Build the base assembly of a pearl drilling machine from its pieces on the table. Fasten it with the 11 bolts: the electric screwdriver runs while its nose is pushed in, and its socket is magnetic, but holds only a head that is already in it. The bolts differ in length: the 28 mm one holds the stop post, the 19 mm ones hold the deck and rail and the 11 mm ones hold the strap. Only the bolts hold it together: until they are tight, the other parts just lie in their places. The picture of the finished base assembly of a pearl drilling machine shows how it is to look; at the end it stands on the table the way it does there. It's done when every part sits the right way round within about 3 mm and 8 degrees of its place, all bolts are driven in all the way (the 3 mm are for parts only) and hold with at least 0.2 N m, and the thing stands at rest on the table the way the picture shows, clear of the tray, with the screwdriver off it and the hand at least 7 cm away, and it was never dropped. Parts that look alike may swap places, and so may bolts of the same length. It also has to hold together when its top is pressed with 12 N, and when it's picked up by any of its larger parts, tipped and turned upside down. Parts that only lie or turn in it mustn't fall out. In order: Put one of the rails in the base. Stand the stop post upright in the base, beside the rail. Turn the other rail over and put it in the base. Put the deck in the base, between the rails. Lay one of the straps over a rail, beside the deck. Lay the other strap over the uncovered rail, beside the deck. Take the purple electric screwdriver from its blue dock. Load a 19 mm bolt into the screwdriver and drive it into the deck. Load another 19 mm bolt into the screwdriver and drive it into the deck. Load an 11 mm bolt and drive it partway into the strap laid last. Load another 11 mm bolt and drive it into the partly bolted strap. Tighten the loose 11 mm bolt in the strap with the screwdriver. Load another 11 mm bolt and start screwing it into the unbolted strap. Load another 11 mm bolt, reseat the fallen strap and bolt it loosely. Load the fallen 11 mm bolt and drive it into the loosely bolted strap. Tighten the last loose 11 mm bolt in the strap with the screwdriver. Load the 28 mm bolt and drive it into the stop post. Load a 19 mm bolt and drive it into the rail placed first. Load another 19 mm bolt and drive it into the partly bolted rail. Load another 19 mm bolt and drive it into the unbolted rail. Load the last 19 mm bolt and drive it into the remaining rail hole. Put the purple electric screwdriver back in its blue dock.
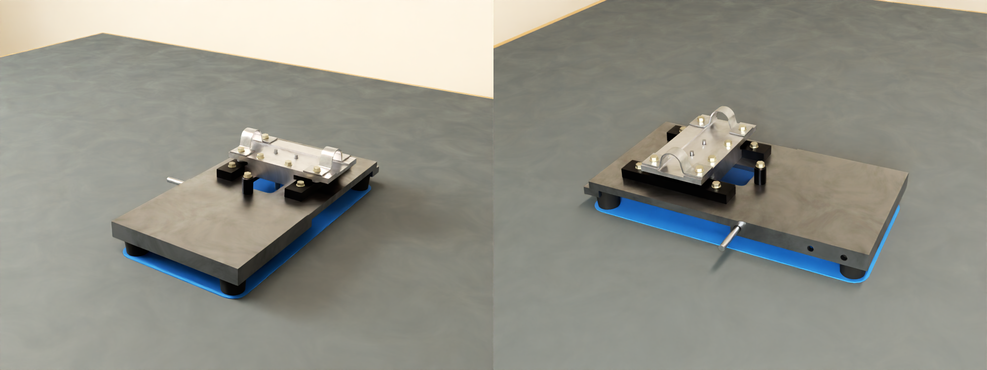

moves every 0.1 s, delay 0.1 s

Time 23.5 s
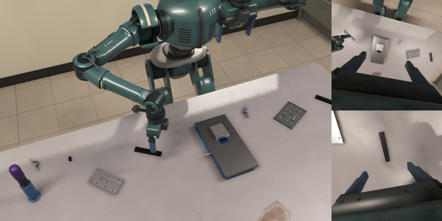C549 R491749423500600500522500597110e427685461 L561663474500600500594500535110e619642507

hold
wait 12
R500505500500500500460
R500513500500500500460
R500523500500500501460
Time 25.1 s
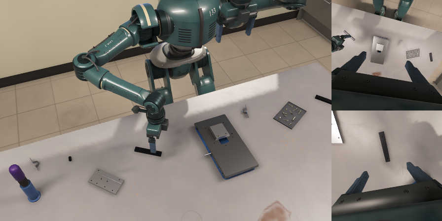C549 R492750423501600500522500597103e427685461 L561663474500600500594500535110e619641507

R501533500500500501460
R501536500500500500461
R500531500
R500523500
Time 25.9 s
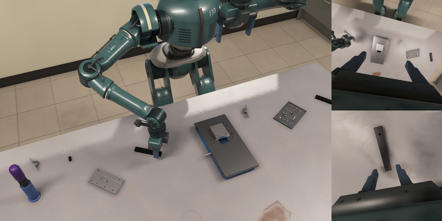C549 R492770423500600500522500597051e430692459 L561663474500600500594500535110e619641507

hold
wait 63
R500500500500500500484
R500505500
R501512501500501500500
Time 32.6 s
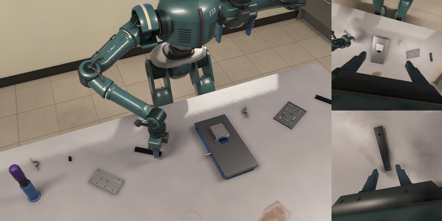C549 R492770423500600500522500597045e430692459 L561663474500600500594500535110e619642507

R502514502
R502512501
R500508500
hold
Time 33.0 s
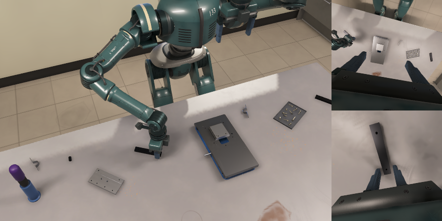C549 R492775424500600500523500597035e431694459 L561663474500600500594500535110e619641507

R500500500
R500499500500500500466
hold
hold
R500500500
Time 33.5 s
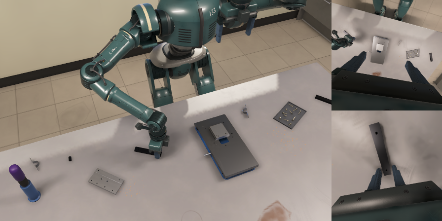C549 R492776424500600500523500597026e431695459 L561663474500600500594500535110e619641507

hold
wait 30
L501501500500500500460
R500495500 L507506502500499500460e508500506
R501489500 L516513504500498500460e517499514
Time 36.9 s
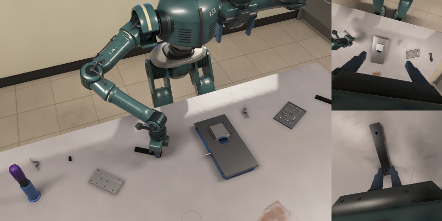C549 R492776424500600500523500597020e431695459 L561663474500600500594500535106e620642507

R508481500500504500500 L527520507500497500460e527497525
R517477501500510500500 L535526509500496500462e533497533
R531475503500515501500 L541531510500495500500
R541475505500519501500e527493483 L542532511500495500500e535518528
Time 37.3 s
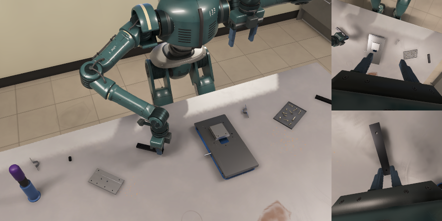C549 R496769424501600500530500595020e432693458 L572672476500600500592500539070e630641517

R547478505500523500500 L543534511500494500500
R548482506500525500500 L544533511500494500500
R548484507500525500500 L543532512500494500500
R549485507500525500500 L543531512500494500500e525523533
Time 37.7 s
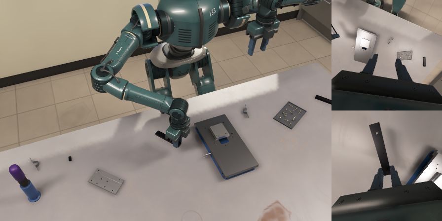C549 R515759426500600500559500581020e445691450 L591686481500600500588500547050e645651529

R550487507500524500500 L543531512501493500500
R550490506500523500500 L542532511501493500500
R546496505500520500500 L542532510500493500500
R539502505500516500500 L541531510500493499500
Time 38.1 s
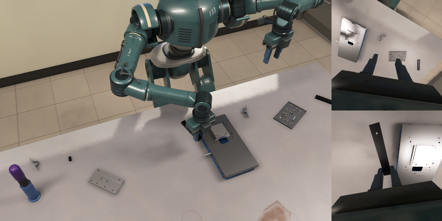C549 R537754429500600501584500554020e464691445 L609700486499600501583500556050e655661544

R528507505500512500500 L541531511500493499500
R519508503500508500500 L541532511500494500500
R510509501500504500500 L542533512500493500500
R503509500 L543533512500493499500
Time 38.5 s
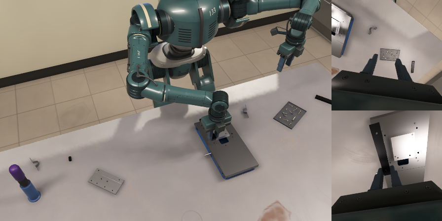C549 R550756431500600501593500537020e477693444 L627714490499600500577501564050e659671558

R500506500 L542533511500493499500
L542533510500493500500
R500500500 L542533509500493500500
L541534509500494499500
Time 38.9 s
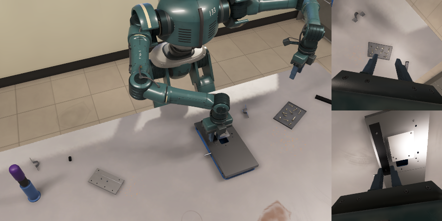C549 R551759431500600500593500536020e478694445 L646729495499600500570501572050e659678569

L539534510500494499500
L539533511500494500500
L540533511499494500500
L539533511499494499500
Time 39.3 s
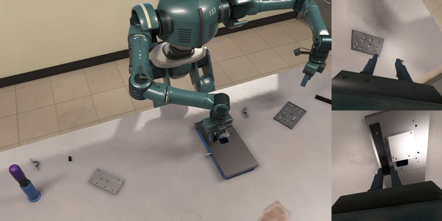C549 R551759431500600500593500536020e478694445 L663744499499600501563500578050e659682574

R500499500501500500500 L538534511500494499500
L536535510500495499500
L531533508500496500500
L525528505500496500500
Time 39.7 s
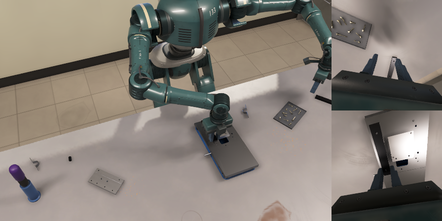C549 R551759431500600501593500536020e478694445 L680759504500600500556500583050e659684573

L516522503
L508516502e501500494
L503509501
hold
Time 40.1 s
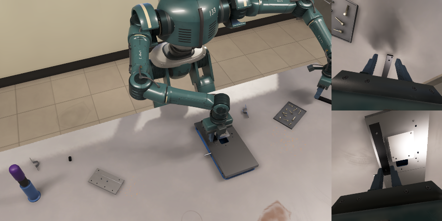C549 R551759431500600501593500536020e478694445 L688769506499600500553500585050e659686569

hold
hold
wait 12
R500500500
R501502500
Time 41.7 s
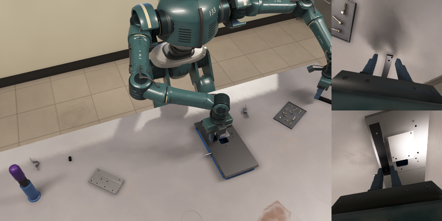C549 R551759431500600501593500536020e478694445 L688770506500600500553500585050e659685569

R501504499
R502505499
R502505499
R502504499499501500500
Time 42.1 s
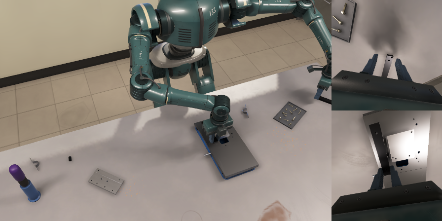C549 R551761431500600501593499536020e478695445 L688770506500600500553500585050e659685569

R502504499
R502505500500500500500
R501505500
R500504501
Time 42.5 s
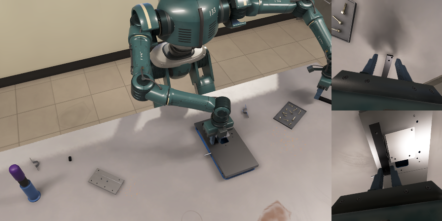C549 R552763430500600500594500535020e479696445 L688770506500600500553500585050e659685569

R500504502
R500504503
R500504502
R499504502
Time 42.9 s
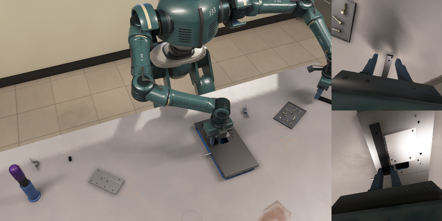C549 R552765431500600500593500535020e480697445 L688770506500600500553500585050e659685569

R499503502
R499502501
R499503502
R499504502
R500499500
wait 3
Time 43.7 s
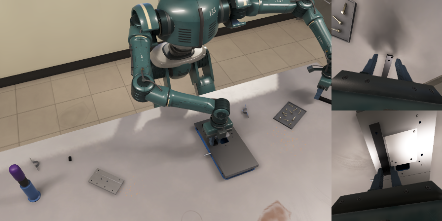C549 R552766432500600500594500535020e479698445 L688770506500600500553500585050e659685569

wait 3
R500500502
R499501503
R499502503
R499502504
hold
hold
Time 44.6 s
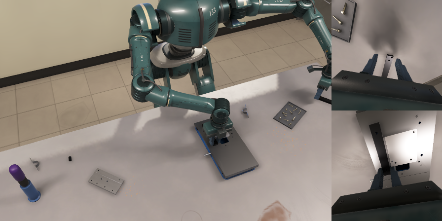C549 R552766432500600500593500536020e479698445 L688770506500600500553500585050e659685569

R499501502
R499501501
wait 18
R500500500
hold
R500501500
hold
R499502500
R499504500
R499505500
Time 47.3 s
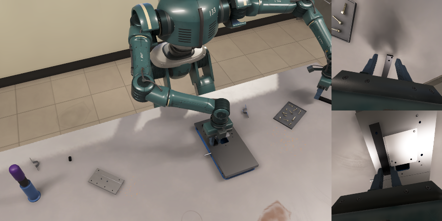C549 R552766431500600500594500535020e479698446 L688770506500600500553500585050e659685569

R500499500500500500500
hold
hold
hold
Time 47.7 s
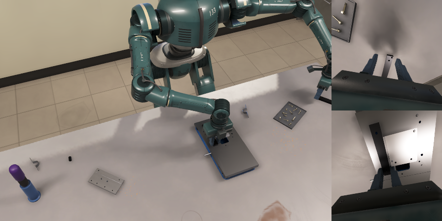C549 R552767431500600501594499535020e479698446 L688770506500600500553500585050e659685569

hold
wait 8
R500500500500500500514
R500500501500500500508
hold
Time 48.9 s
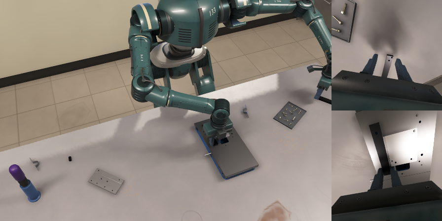C549 R552766431501600500594499535025e479698446 L688770506500600500553500585050e659685569

hold
hold
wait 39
R499495500
R498489500
